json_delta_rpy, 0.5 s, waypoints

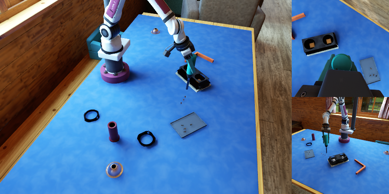R 439 -36 180, 38 19 -90, 49 -87 2, 34. Camera 486 -901 814, -22 67 -71, 95 31 0

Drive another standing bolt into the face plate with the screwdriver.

{"arm": {"position": {"x": 3.5, "y": -24.1, "z": -22.1}, "rotation": {"roll": 1.4, "pitch": 0.4, "yaw": -6.8}, "grip": 0.00}}
